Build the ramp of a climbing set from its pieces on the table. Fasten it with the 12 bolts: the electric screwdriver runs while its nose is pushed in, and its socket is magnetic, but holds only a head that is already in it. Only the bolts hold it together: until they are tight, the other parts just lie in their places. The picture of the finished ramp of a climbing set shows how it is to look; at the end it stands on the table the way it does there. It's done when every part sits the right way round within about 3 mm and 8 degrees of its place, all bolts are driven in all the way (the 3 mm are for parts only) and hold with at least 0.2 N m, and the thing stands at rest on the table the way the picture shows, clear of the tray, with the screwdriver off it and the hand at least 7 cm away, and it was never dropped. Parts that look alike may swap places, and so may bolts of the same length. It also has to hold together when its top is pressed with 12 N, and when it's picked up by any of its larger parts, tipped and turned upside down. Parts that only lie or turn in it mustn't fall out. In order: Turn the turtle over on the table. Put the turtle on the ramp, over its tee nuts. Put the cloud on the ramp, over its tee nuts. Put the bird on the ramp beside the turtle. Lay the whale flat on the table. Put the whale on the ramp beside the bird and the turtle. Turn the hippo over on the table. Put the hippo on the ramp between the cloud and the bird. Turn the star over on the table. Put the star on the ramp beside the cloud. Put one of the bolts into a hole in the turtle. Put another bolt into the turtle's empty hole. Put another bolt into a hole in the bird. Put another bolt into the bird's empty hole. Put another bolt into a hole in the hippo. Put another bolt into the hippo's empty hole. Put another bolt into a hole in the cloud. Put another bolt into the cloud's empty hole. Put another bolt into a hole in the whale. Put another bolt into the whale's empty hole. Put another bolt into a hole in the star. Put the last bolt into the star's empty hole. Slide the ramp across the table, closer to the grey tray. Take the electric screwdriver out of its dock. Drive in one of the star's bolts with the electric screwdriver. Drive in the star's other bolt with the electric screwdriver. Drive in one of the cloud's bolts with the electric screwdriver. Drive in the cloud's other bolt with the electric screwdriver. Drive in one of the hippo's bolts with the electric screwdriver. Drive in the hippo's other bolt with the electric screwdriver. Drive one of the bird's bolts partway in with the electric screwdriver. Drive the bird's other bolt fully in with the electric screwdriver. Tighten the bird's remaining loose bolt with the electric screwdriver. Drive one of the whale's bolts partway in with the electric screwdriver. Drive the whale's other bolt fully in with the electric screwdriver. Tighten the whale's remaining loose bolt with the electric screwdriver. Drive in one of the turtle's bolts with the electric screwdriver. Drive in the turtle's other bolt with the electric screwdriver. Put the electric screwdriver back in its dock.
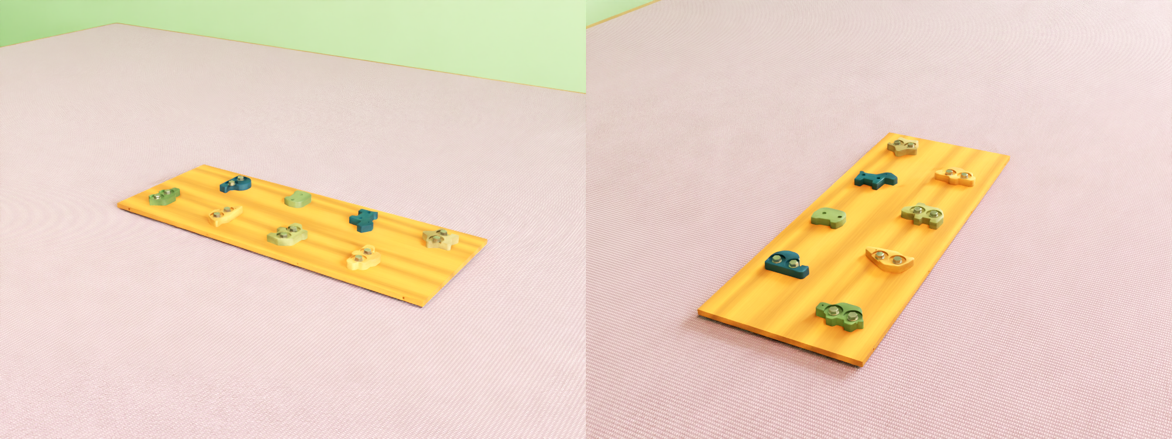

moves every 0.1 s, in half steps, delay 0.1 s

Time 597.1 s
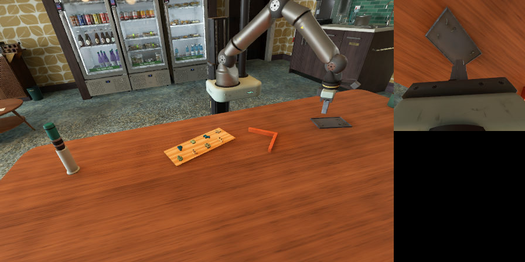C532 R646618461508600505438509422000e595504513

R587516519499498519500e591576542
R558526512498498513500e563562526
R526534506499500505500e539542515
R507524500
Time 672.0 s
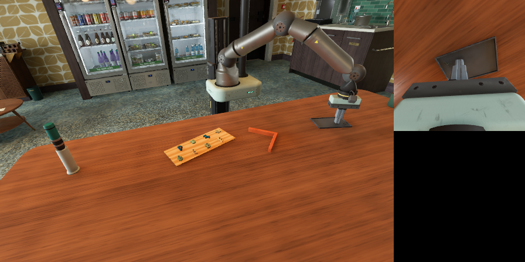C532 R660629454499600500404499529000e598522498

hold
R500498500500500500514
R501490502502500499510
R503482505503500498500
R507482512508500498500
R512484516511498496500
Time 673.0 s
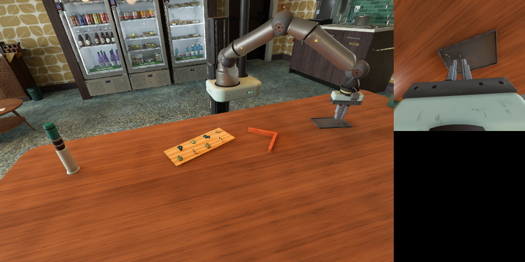C532 R662625457502600508404499528010e596521497

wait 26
R500502500
R495510491500498500500
R492520482500496500500
R491522480
R493520483500498500500
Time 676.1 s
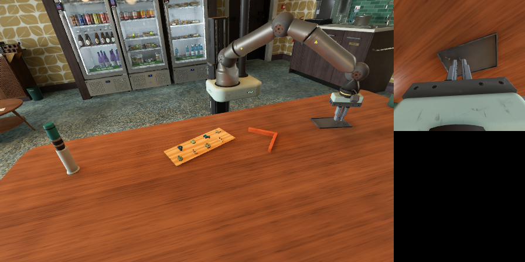C532 R661627455502600508404499526010e596523496

R497516490
R500514496
R500508500
R500506500
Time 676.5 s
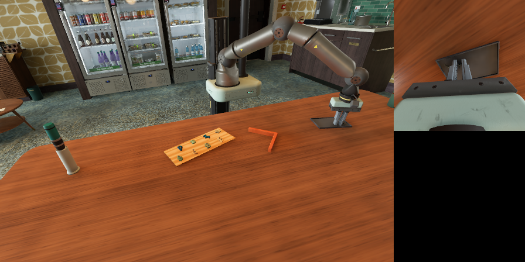C532 R660631453501600508403499525010e596526494

hold
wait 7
R500504500500500500497
hold
hold
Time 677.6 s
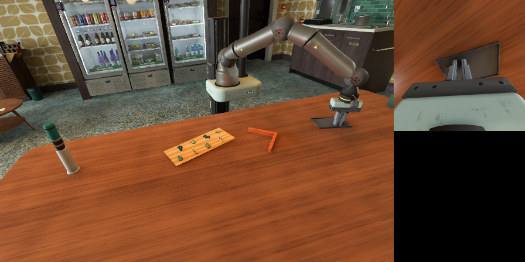C532 R660631453502600508403499525006e596526494

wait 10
R500498500500500500497
R500484500
R499466498
R499448498
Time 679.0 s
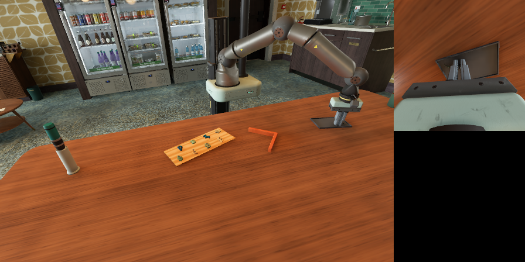C532 R660630453501600508403499525006e596525494

R480450498503518498500
R442464496507554492500
R412480496510582490500
R403488496514594488500e429436509
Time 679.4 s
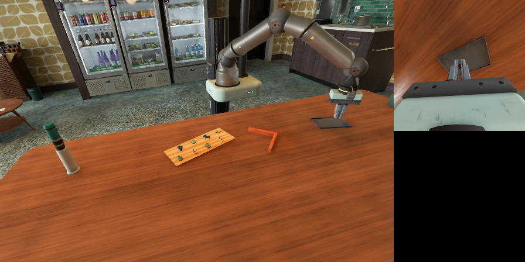C532 R654620452506599509410501543006e589516496

R401494497518596487500
R398496499520598486500
R396496500522598487500
R396496496527598487500
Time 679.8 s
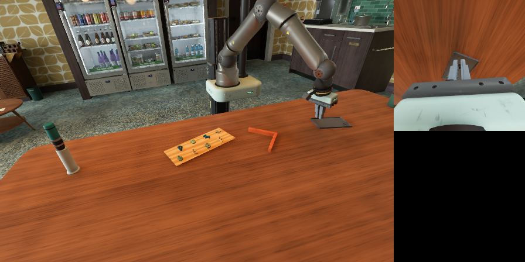C532 R635619451521597511454500589006e573503498

R398496492530596485500
R398496495532594484500e427476505
R399498496535594484500
R401500497537594483500
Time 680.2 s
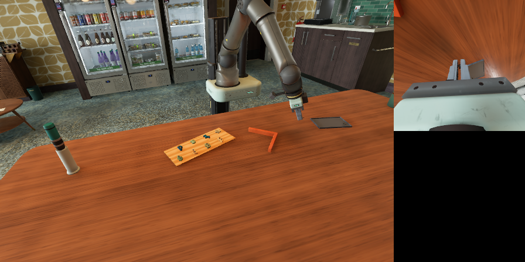C532 R609618450541591507534478591006e555496499

R401500497537592481500
R401496497541590479500
R403496496543590475500
R403496496542588473500
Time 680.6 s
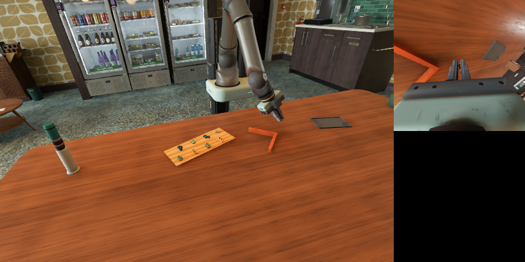C532 R587617450556583497577449538006e539494501

R401496497544586472500
R400498498546586468500
R400500498547584466500
R398500499547580461500
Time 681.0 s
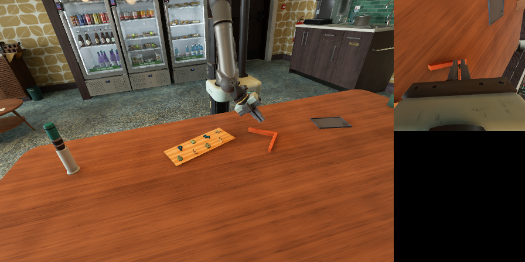C532 R568616449565574484570433474006e524494503

R398500499548580458500
R400498498548578456500
R402498499548576451500
R400498495546574448500
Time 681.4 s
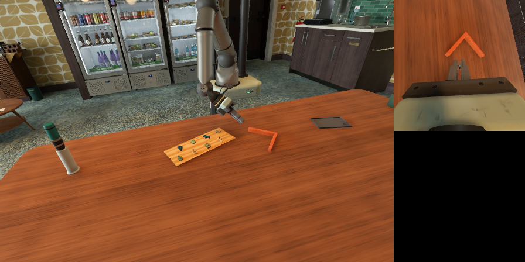C532 R543616449571561464506444417006e511497505

R401498497542568445500
R407498499538558446500
R418506499528546453500
R436518498515528466500
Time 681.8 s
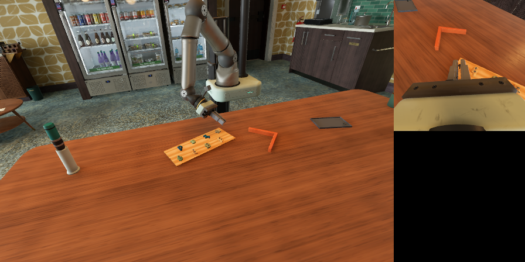C532 R521615448569547446446484417006e498503507

R453526495503514477500
R465530495496504486500
R478524499493500492500
R491512501
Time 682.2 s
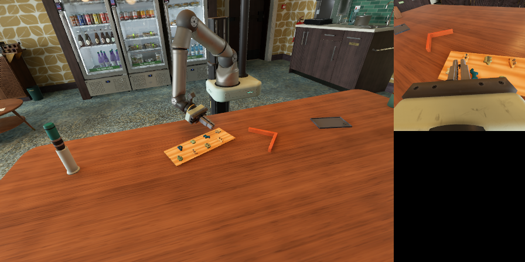C532 R510620448570537439434500425006e487513506

hold
R502500499500502500500
hold
hold
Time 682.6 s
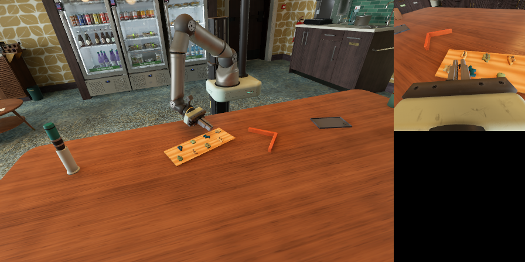C532 R509622448570535438434500425006e485516505

hold
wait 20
R508500502
R519500505
R527500507
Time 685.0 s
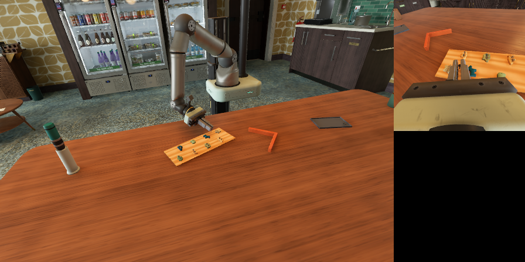C532 R510622448570535437433500425006e486516505

R531502510
R531504510
R527506510
R517508506
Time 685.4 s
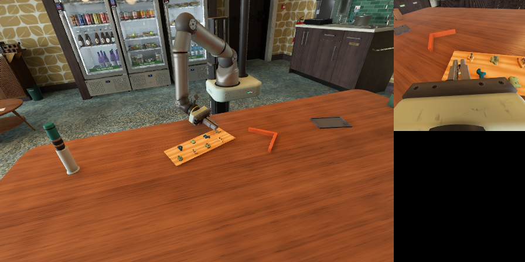C532 R516622450570535437433500426006e487515505

R508512502
R503510501
hold
hold
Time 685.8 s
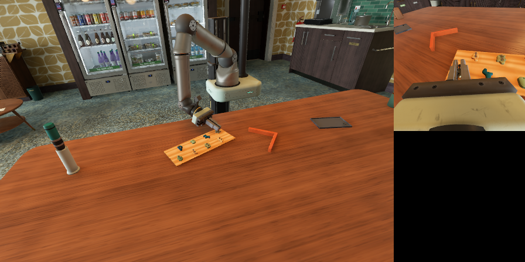C532 R519624450570534437433500425006e487516504

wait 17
R500500500500500504500
R500502500
R500504500
R500506500
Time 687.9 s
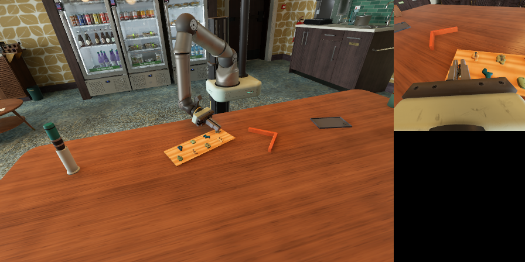C532 R519625450569536437433499425006e487515504

R500506500
hold
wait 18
R500502500502500499500
hold
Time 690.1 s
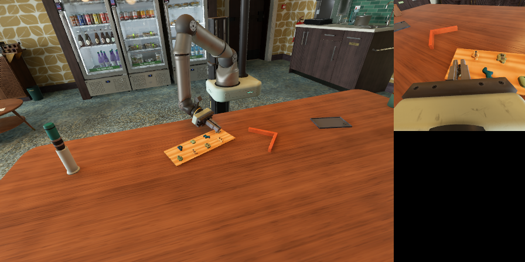C532 R518626450569536437433499425006e487516503

R499502498502502499500
R499504498
hold
R500502500
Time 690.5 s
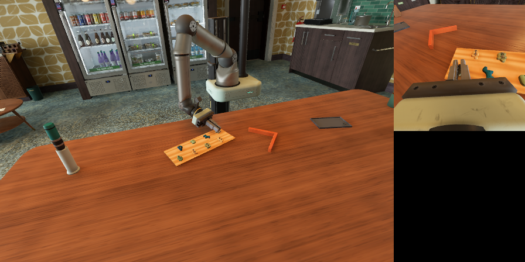C532 R518626450569536437433500426006e487517503

hold
hold
hold
hold
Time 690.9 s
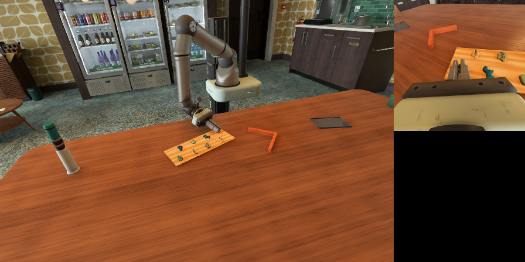C532 R518626450569536437433500426006e487517503

hold
hold
R500500500500500500506
hold
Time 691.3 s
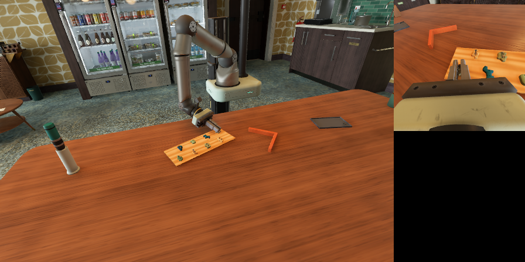C532 R518626450569536437433500426006e487517503

hold
hold
hold
hold
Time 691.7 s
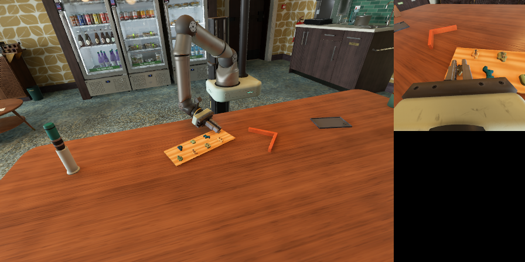C532 R518626450569536437433500426012e487517503

hold
hold
hold
hold
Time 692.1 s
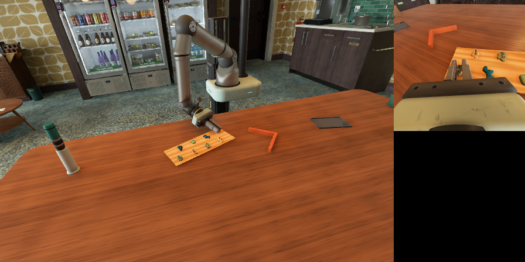C532 R518626450569536437433500426012e487517503

hold
hold
hold
hold
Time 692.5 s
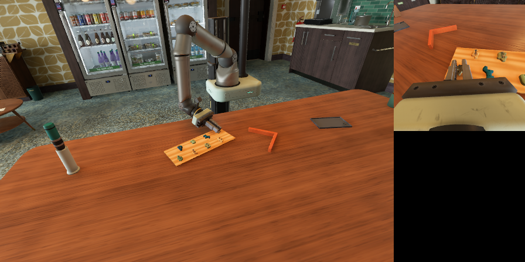C532 R518626450569536437433500426012e487517503

R497492502
R492480507503500501500
R493466511510498510500
R498456513516496523503
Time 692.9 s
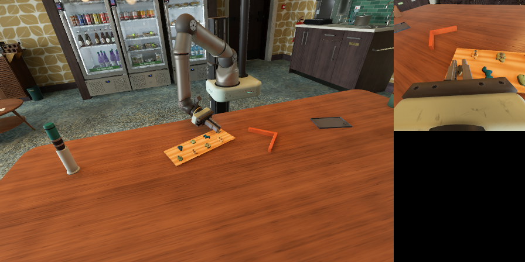C532 R518624451569537438433501426012e487515504

R533464509510484533500
R574482503500466539495
R597494499492456537500
R599496500485454534500
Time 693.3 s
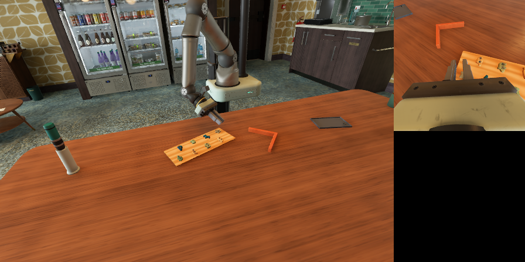C532 R522618453565554446440493420015e503499508

R600498497484452532500
R604500495484450532500
R602502496483448531500
R597504497484448528500
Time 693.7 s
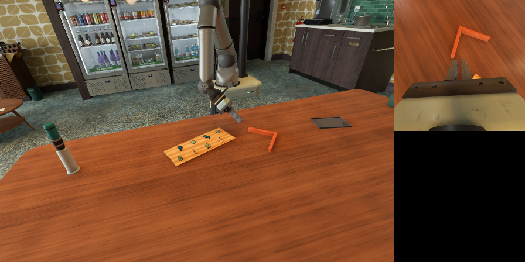C532 R547617452565568466482470406010e517494506

R599502496483448526500
R600500497480448525500
R598500498479448524500
R599500500481448523500
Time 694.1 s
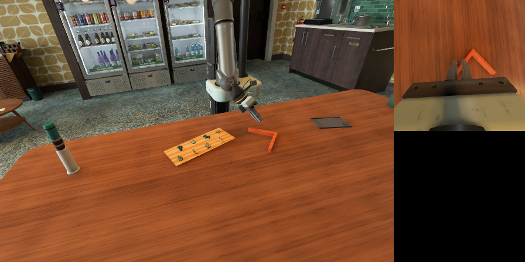C532 R566618452561576480521459411010e531492504

R601500499481448523500
R600500497481448523500
R598500498483448522500
R598500498483448522500
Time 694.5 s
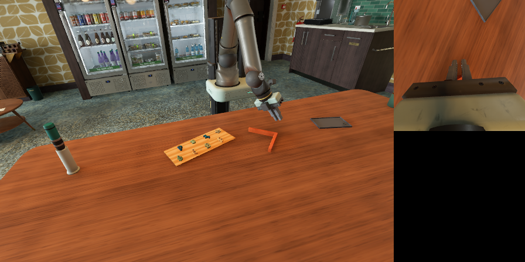C532 R589618452553584491561455435010e546492503

R598500498482448520500
R598502498483448519500
R600504497483448519500
R600504497482450517500
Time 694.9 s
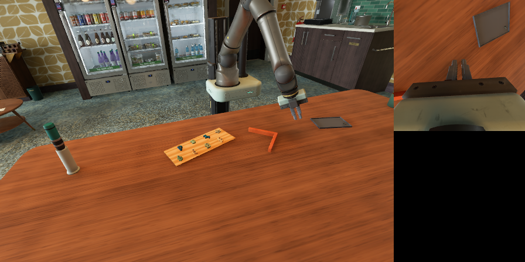C532 R613618451540592499589461477010e564494503

R600502497484450516500
R600500497485450518500
R600502497485450518500
R599502500485452518500
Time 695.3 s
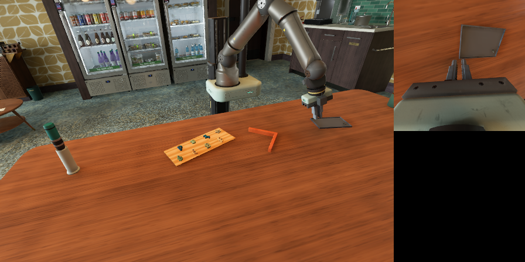C532 R635618450527596500595474518010e582501505

R598502498485452518500
R599502500487452517500
R591508498488456516500
R582516498490460515500
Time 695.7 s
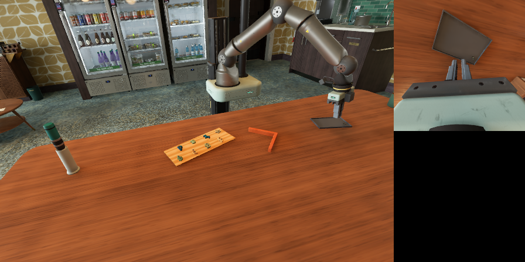C532 R657619450514599497584490554010e598512508

R556526500494472510500
R526532501498488504500
R506522499498496501500
R503510501
